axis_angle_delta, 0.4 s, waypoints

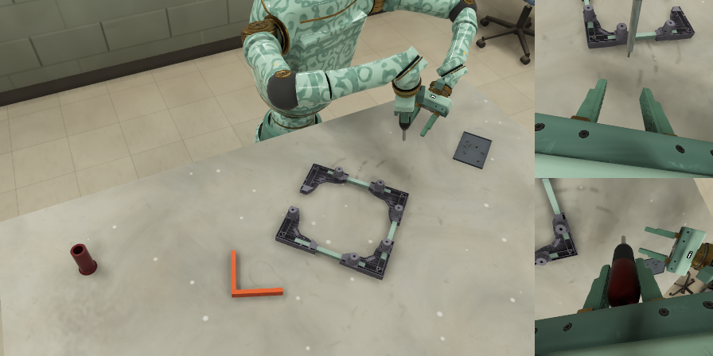R 518 -63 263, -6 38 -92, -56 75 34, 32. L 497 61 118, 13 -77 -63, -99 -10 -8, 46. Base. Camera 1024 -966 1086, -51 42 -75, 63 78 0

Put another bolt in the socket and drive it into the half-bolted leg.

right position: 0.8 -4.0 -0.9; rotation: -0.46 -0.30 0.84 25.1; gripper: 0.0
left position: 1.2 2.4 -0.4; rotation: 0.29 -0.66 -0.70 37.2
base: 0.0 0.0 0.0
